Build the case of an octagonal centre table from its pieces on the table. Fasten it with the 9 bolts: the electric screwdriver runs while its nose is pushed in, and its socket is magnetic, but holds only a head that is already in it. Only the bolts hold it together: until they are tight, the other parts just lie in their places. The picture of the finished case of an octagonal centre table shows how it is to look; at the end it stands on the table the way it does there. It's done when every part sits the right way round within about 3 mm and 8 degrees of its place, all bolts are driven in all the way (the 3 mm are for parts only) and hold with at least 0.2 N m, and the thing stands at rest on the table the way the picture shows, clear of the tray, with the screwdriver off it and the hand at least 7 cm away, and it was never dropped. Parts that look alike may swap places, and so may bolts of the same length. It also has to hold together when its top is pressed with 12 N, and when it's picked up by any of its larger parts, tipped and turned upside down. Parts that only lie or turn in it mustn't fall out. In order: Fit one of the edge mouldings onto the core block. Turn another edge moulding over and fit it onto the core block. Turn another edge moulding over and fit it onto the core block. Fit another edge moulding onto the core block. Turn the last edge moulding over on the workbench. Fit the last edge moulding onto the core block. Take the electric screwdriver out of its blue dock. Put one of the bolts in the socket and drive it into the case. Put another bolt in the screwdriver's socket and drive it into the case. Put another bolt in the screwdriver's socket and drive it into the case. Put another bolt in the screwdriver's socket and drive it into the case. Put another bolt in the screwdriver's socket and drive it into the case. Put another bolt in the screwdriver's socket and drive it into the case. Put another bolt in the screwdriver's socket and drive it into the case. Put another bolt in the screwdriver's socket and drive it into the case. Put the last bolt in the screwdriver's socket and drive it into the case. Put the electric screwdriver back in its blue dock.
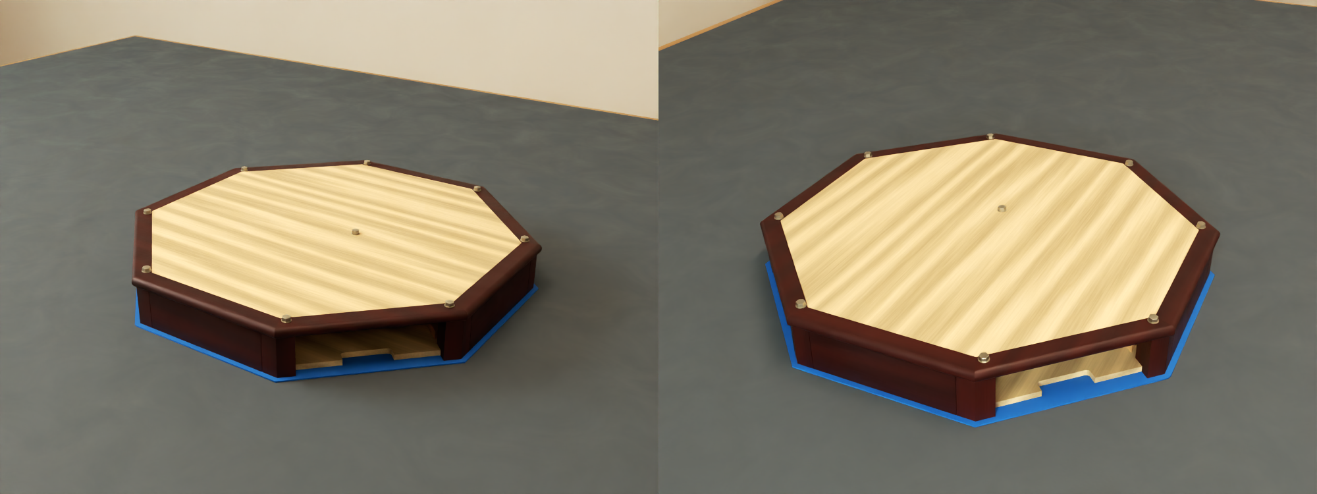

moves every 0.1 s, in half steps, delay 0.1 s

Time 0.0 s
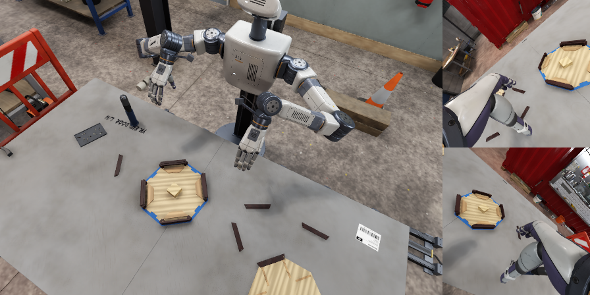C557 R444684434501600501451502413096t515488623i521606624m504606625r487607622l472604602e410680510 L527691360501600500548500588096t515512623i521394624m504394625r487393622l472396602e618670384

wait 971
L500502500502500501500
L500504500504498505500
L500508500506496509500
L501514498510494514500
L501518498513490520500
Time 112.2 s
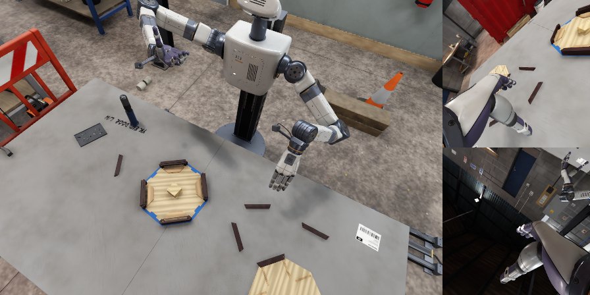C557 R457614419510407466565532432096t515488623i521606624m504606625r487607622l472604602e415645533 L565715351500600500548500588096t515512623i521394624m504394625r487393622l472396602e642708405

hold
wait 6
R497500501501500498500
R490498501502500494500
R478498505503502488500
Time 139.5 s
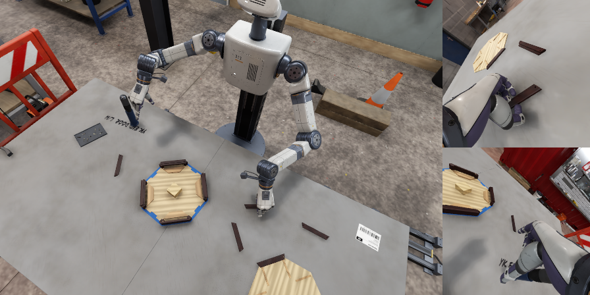C557 R413713436501600501451501413072t515488623i515606624m506544574r490540566l479539560e418708528 L553767332500600500499500600011t517472606i518436607m506456574r490460566l479461560e619730409

Lt500496500i500505500
Lt500498500i500501500
Lt500499499i500502499l500500499
Lt501498498i501504498m500500497r500500498l500500498
Lr500500497l501500497e473532523
Lt500497499i501505498m500500497r500500497
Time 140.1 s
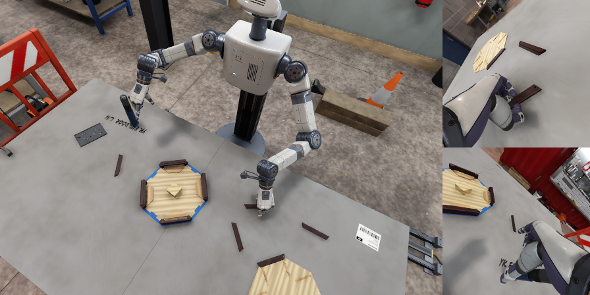C557 R413713436501600501451501413072t515488623i515606624m506544574r490540566l479539560e418708528 L553767332500600500499500600008t518470606i518438608m506456573r490460565l478461559e619730408

Li501506498m500500497r500500497l501499497
Lt500496499m500500497r500500497
Lm500500497r500500497l500500498
Lm500500497r500500497l500500498
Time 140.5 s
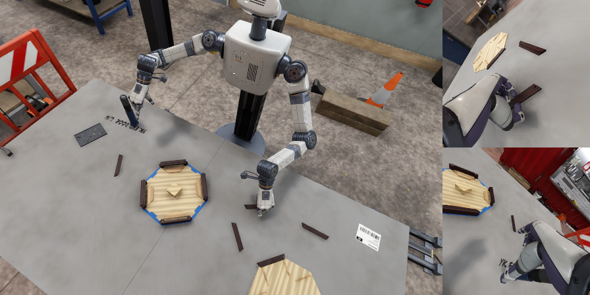C557 R413713436501600501451501413072t515488623i515606624m506544574r490540566l479539560e418708528 L553767332500600500499500600007t518469606i518438608m506456569r490460561l479460555e615734411

Lm500500497l500500498
Lm500500497r500499498l500499498
L500498500m500500497
L500488500m500499498r499499499l500499499
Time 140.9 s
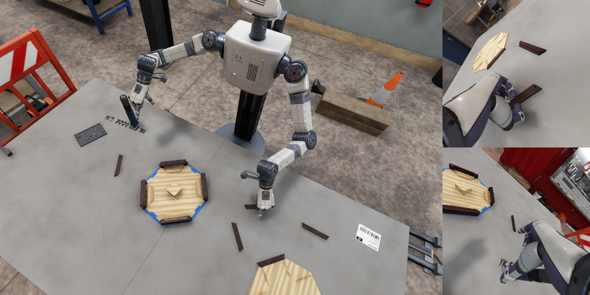C557 R413713436501600501451501413072t515488623i515606624m506544574r490540566l479539560e418708528 L553767332501600500499500600007t518469607i518438608m506456565r490460558l479460553e615734411

L500476500r499499499l500499499
L501462498
L500462500r500499499
Lt499496498r500499499
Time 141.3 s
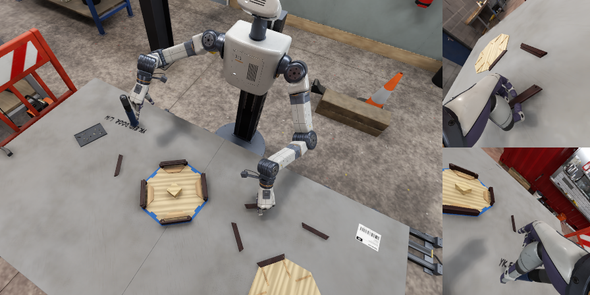C557 R413713436501600501451501413072t515488623i515606624m506544574r490540566l479539560e418708528 L553763332501600500499500600008t518469607i518438608m506455563r490459557l478459551e615733410

L500494500r500498499
hold
Li501506497
hold
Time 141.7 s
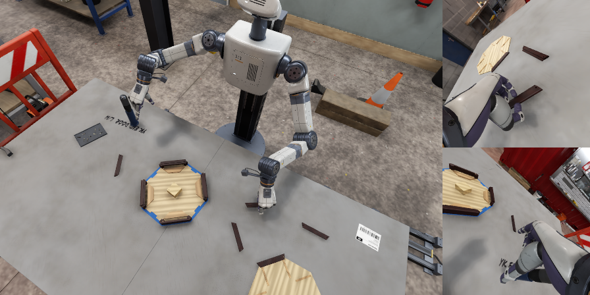C557 R413713436501600501451501413072t515488623i515606624m506544574r490540566l479539560e418708528 L553760332501600500499500600008t518469607i518438609m506455563r490457556l478458551e615733409

hold
hold
hold
Lt500497498
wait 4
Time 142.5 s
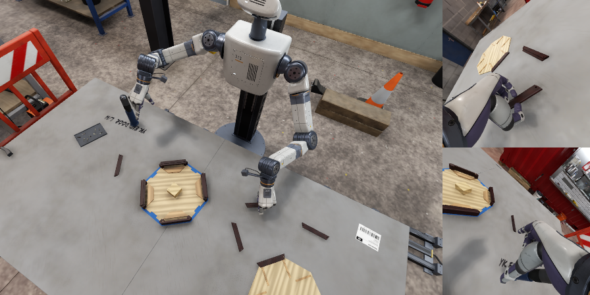C557 R413713436501600501451501413072t515488623i515606624m506544574r490540566l479539560e418708528 L553760332501600500499500600007t518469606i518438609m506455563r490457556l478458551e615733409

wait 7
Li501506496
hold
hold
hold
hold
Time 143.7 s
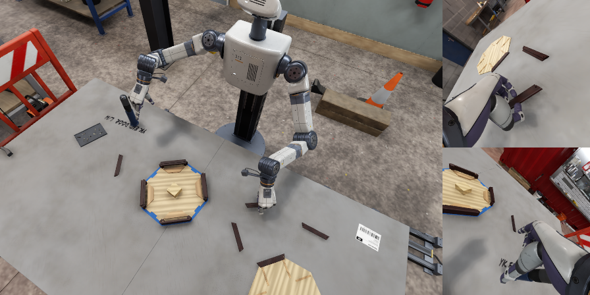C557 R413713436501600501451501413072t515488623i515606624m506544574r490540566l479539560e418708528 L553760332501600500499500600008t518469606i518438608m506455563r490457556l478458551e615733409

Lt499497499
hold
hold
hold
Lt499497498
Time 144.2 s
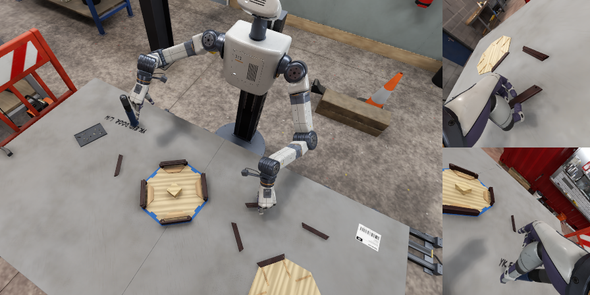C557 R413713436501600501451501413072t515488623i515606624m506544574r490540566l479539560e418708528 L553760332501600500499500600008t518469607i518438608m506455563r490457556l478458551e615733409

hold
hold
L498496499
L496478499
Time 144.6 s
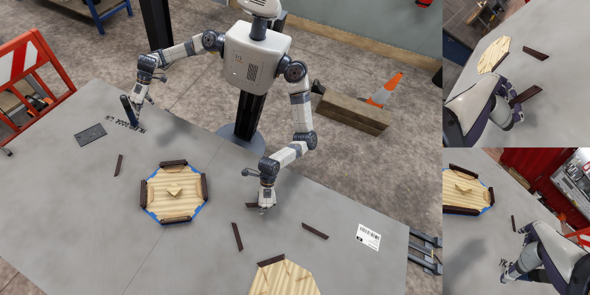C557 R413713436501600501451501413072t515488623i515606624m506544574r490540566l479539560e418708528 L553760332501600500499500600008t518469607i518438608m506455563r490457556l478458551e615733409

L492458502500502500500
L478436512499510502500
L461428522499516502500
L439442539498520503500
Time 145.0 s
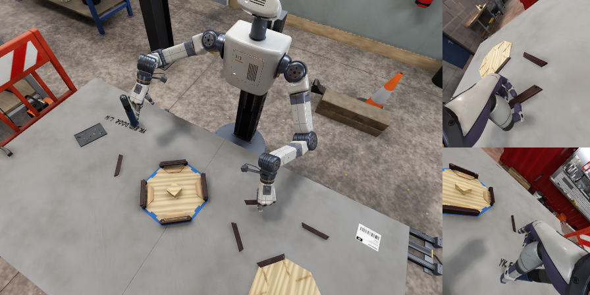C557 R413713436501600501451501413072t515488623i515606624m506544574r490540566l479539560e418708528 L550751333500600499503501600008t518469607i518438608m506455563r490457556l478458551e614731407

L419468550499522504500
L408488557501522503500
L405494557501522503500e454508496
L405496557498522503500
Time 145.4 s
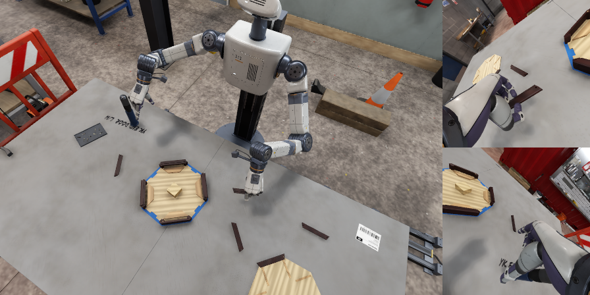C557 R413713436501600501451501413072t515488623i515606624m506544574r490540566l479539560e418708528 L534745343498600499518501598008t518469607i518438608m506455563r490457556l478458551e608731405

L408498557498522503500
L408500557498520503500
L404502559499520504500
L401502560499522504500
